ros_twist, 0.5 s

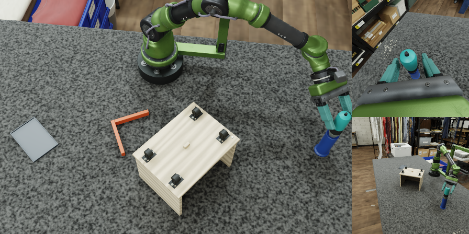R 278 569 182, 68 46 -57, 55 -83 0, 60. Camera 894 192 1108, -52 -8 -85, -13 99 -1

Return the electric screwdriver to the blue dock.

twist: {linear: {x: -0.055, y: -0.036, z: 0.034}, angular: {x: 0.00, y: 0.00, z: 0.00}}
gripper: {position: 0.060}
